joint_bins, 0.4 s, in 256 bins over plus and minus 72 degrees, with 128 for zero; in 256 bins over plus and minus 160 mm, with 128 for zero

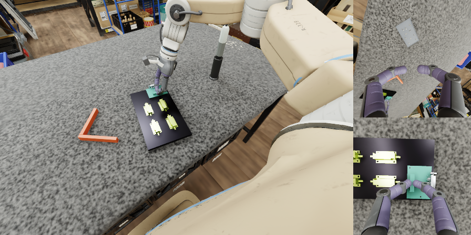R joints 107 36 -107 73 -66 24 147, 511 -262 43, 8 33 -94, 97 -26 -1, 1, tips 0 -9 145, 0 9 146. L joints 170 46 -129 107 -85 35 -10, 387 369 301, 34 0 -94, 81 50 30, 20, tips 0 18 130, 0 -18 131. Torso joints 354. Base. Head -37 52. Camera 99 -45 455, 49 -37 -79, -60 -80 0

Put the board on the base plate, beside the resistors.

128 128 128 128 128 128 128 8 128 120 131 128 141 133 128 128 128 128 128 128 128 41 128 128 128 128 128 128 128 128 128 128 128 128
